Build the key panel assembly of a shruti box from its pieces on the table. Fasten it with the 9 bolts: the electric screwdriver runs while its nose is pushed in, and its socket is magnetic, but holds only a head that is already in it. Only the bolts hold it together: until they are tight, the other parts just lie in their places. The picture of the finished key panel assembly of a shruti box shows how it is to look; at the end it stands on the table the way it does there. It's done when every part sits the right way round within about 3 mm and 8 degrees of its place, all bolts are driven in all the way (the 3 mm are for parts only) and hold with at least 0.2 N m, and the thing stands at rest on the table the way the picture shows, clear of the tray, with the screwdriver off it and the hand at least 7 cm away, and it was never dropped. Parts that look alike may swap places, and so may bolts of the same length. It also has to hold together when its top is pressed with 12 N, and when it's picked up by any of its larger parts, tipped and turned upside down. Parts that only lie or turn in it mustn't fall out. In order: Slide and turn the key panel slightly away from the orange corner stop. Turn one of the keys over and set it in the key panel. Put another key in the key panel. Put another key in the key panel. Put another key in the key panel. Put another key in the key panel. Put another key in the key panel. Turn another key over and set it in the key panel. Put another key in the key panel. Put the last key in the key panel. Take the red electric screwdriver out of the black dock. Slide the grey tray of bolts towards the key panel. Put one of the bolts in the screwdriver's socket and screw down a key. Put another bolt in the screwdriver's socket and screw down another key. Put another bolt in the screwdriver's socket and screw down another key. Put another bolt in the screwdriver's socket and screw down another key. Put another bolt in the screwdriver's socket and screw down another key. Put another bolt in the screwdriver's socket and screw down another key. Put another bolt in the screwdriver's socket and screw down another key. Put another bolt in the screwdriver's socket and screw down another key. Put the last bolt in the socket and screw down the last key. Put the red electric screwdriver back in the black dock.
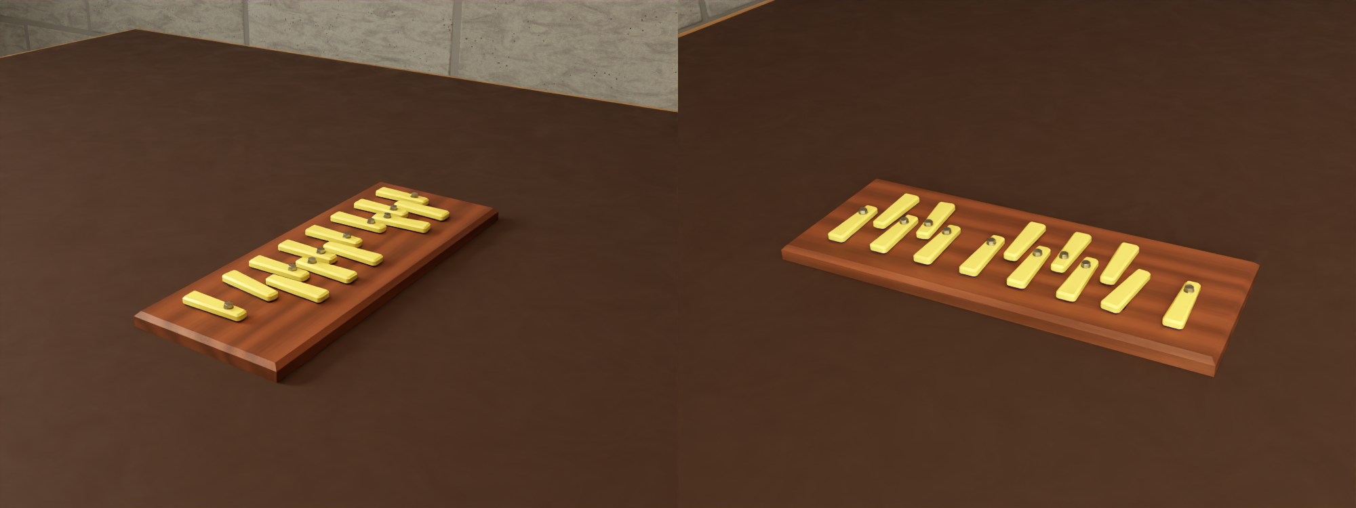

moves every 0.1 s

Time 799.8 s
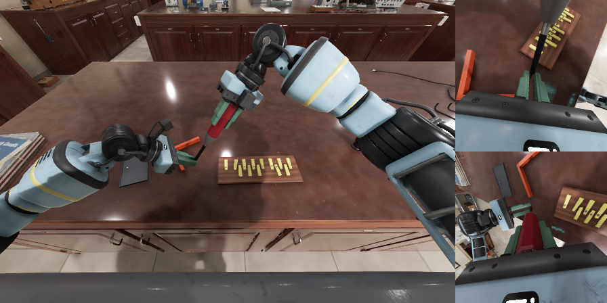C550 R494572332446581478575558531033e579549295 L473604324564571527539500408010e381579258 E500550

R503497500 L502502499
R509493501500500499500 L502507498
R521492501502500496500 L511510498
R533495500504500492500 L524508500
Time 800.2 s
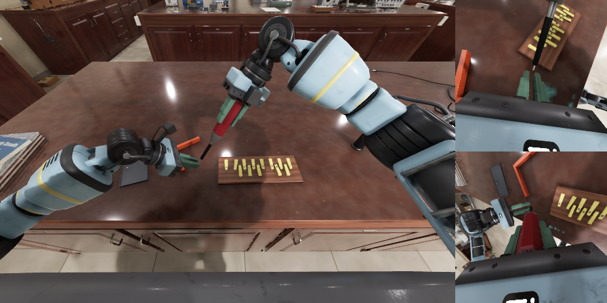C550 R501570332450584480578554532033e581548294 L476607323565571527539500408009e382581258 E500550

R545499499505500488500 L537505501
R552501499505500486500 L545504502
R553501499506500485500 L549503502
R552501499506500485500 L550503502
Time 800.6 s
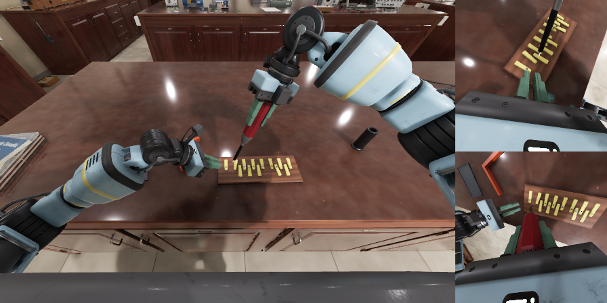C550 R522571332469594488587533536033e593543291 L496609324565571527539500408009e395586266 E500550

R548500498505500486500 L550503502
R544501498505500487500 L549503503
R539500498505500488500 L547503503
R535501498504500489500e519485490 L544504502
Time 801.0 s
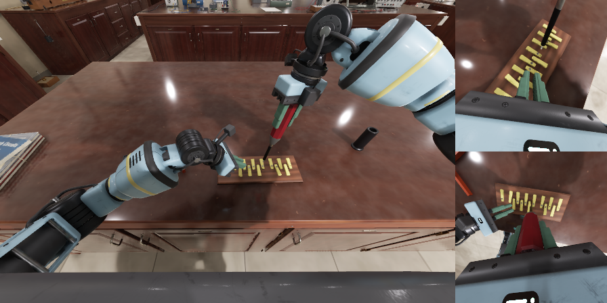C550 R540571331488599495592513538033e603540287 L517610326565571527539500408009e413590274 E500550

R530502498503500490500 L540504501e534500511
R527502498503500492500 L536503501
R519505499503500495500 L533502502
R513510499501500496500 L530506500
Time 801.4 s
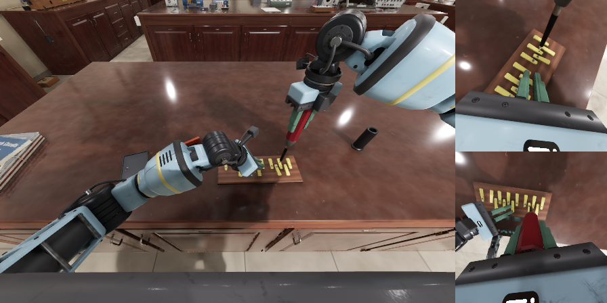C550 R550573331498600499592503538033e609536283 L530612326565571527539500408009e427590278 E500550

R506509500 L526505501
R502507500 L521506501
R500504500 L515509500
R499501500501500500500 L508511499
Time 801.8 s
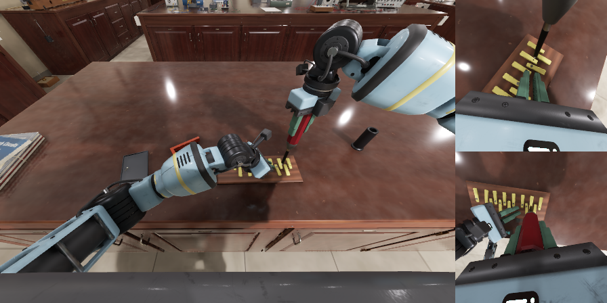C550 R552577331500600499592501538033e610538283 L540616327565571527539500408009e436590279 E500550

R499499500 L502511500
L501508500
L500505500
hold
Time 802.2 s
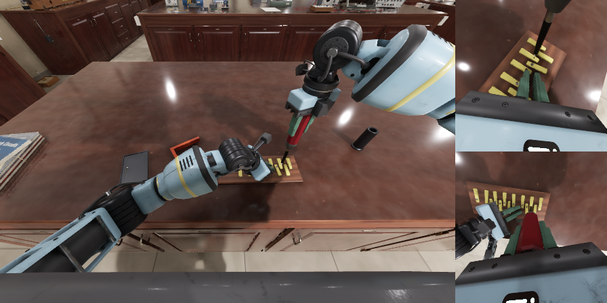C550 R552577331500600500592500538033e610538283 L541619327565571528539500408009e437592278 E500550

hold
L500500499
hold
Le498495504
Le494484511
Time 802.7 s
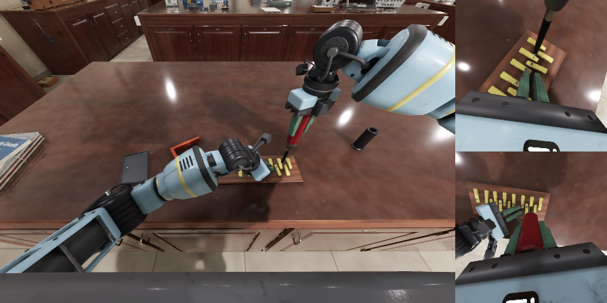C550 R552577331500600500592500538033e610538283 L541619326565571528539500408009e436591278 E500550

Le491476516
Le491473518
L500500500e493472517
L500499500500501500500e495470516
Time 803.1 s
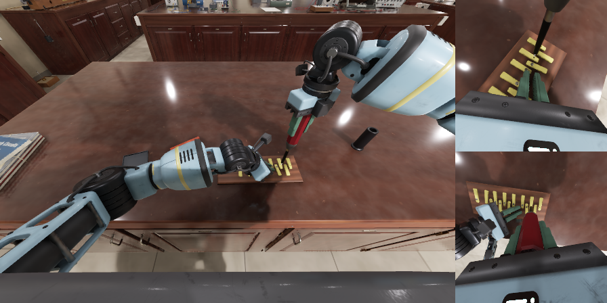C550 R552577331500600500592500538033e610538283 L541619327565571528539500408009e432580285 E500550

Le497469515
Le499470513
Le501469512
Le503469511
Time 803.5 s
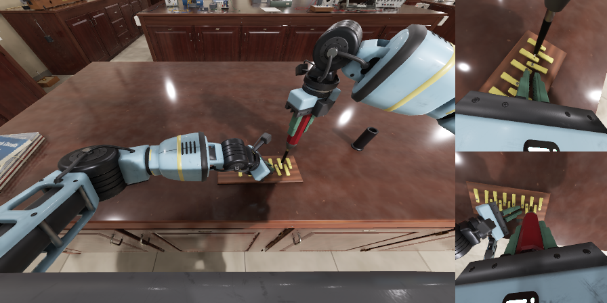C550 R552577331500600500592500538033e610538283 L541619327565571527538500408009e432567291 E500550

Le505469509
Le507469508
hold
Le503492502
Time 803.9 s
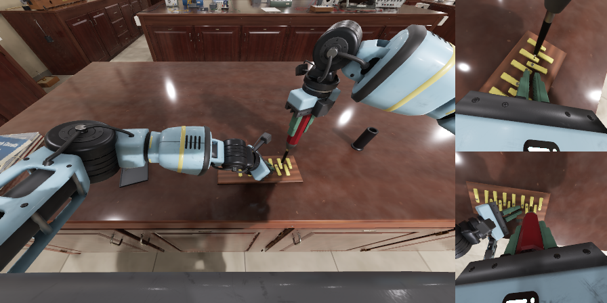C550 R552577331500600500592500538033e610538283 L541619327565571528538500408009e434556294 E500550

hold
L500500500
hold
hold
hold
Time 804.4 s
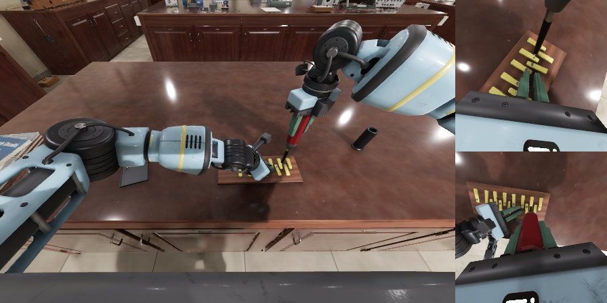C550 R552577331500600500592500538033e610538283 L541619327565571527538500408009e434555294 E500550

hold
hold
hold
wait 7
R500499499
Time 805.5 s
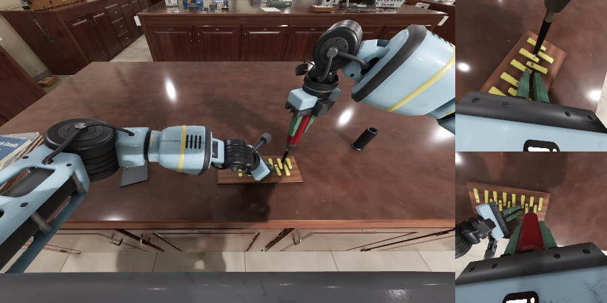C550 R552577331500600500592500538033e610538283 L541619327565571527538500408009e434555294 E500550

R500500499
R500501499
R500501500
R500501500
